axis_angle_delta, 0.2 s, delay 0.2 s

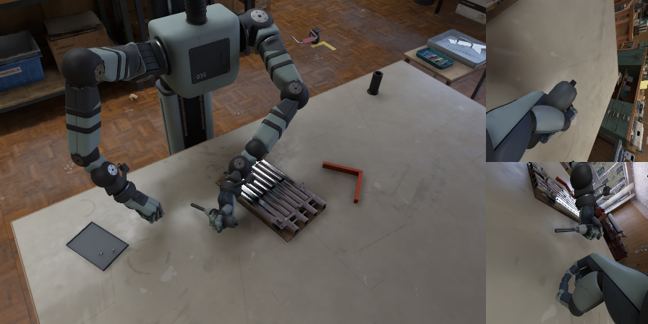R 402 -364 23, 5 -2 -100, 72 70 3, 0, tips 15 33 90, 17 44 92, 5 37 54, -9 36 48. L 550 -251 79, 29 -93 20, -47 5 88, 0, tips 31 -55 85, 16 -28 62, 5 -27 61, -7 -24 56. Base. Camera 1101 -506 939, -59 38 -71, 54 84 1

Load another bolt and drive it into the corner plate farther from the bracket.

right position: -1.0 4.3 -0.2; rotation: -0.02 0.00 1.00 27.0; thumb: 0.1 0.3 -0.2; index: 0.1 -0.3 -0.3; middle: 0.0 0.0 0.0; ring: 0.0 -0.1 0.1
left position: -1.1 -0.5 -0.4; rotation: 0.39 0.91 -0.13 0.8; thumb: -0.2 -0.6 -0.4; index: 0.3 -0.9 -1.8; middle: 0.0 -1.0 -1.5; ring: -0.1 -1.2 -1.1
base: 0.0 0.0 0.0
